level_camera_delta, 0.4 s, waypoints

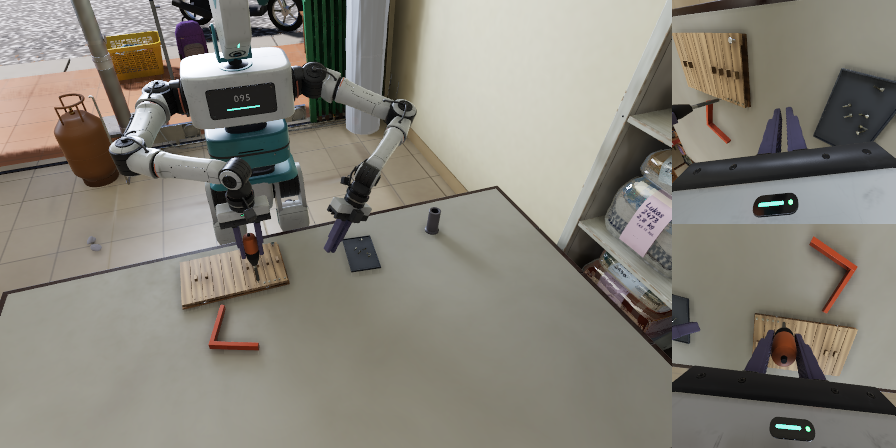R -246 841 841, 1 100 0, -96 1 -29, 38. L -32 936 949, -43 87 -25, 73 50 46, 9. Base. Camera 1761, -1 66 75, 100 2 0

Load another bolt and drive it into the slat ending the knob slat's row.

R500499500500500500490 L549503514497564455501
